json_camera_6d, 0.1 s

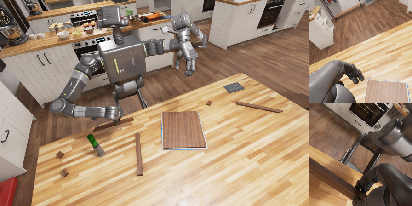R -249 130 1007, 10 72 69, -25 -65 72, 7, tips 15 36 124, 23 58 126, 6 57 125, -10 43 56, -22 42 50. L 138 -159 741, -14 76 64, -53 -60 60, 57, tips 15 -10 124, 24 -81 126, 6 -83 125, -10 -40 67, -21 -39 60. Base. Camera 850, -7 -72 -69
{"right": {"position": [-0.249, 0.130, 1.007], "rotation": [-0.964, 0.239, -0.115, -0.248, -0.653, 0.715], "gripper": 0.007, "thumb": [0.015, 0.036, 0.124], "index": [0.023, 0.058, 0.126], "middle": [0.006, 0.057, 0.125], "ring": [-0.010, 0.043, 0.056], "little": [-0.022, 0.042, 0.050]}, "left": {"position": [0.138, -0.159, 0.741], "rotation": [-0.835, 0.257, -0.486, -0.532, -0.599, 0.598], "gripper": 0.057, "thumb": [0.015, -0.010, 0.124], "index": [0.024, -0.081, 0.126], "middle": [0.006, -0.083, 0.125], "ring": [-0.010, -0.040, 0.067], "little": [-0.021, -0.039, 0.060]}, "base": [0.000, 0.000, 0.000]}

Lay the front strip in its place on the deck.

{"right": {"position": [-0.222, 0.117, 0.979], "rotation": [-0.974, 0.228, 0.017, -0.144, -0.669, 0.730], "gripper": 0.000, "thumb": [0.017, 0.054, 0.118], "index": [0.022, 0.049, 0.122], "middle": [0.005, 0.050, 0.121], "ring": [-0.011, 0.043, 0.056], "little": [-0.021, 0.041, 0.051]}, "left": {"position": [0.142, -0.129, 0.752], "rotation": [-0.753, 0.206, -0.625, -0.603, -0.596, 0.529], "gripper": 0.051, "thumb": [0.015, -0.014, 0.124], "index": [0.024, -0.078, 0.126], "middle": [0.006, -0.079, 0.125], "ring": [-0.010, -0.040, 0.067], "little": [-0.021, -0.039, 0.060]}, "base": [0.000, 0.000, -0.001]}
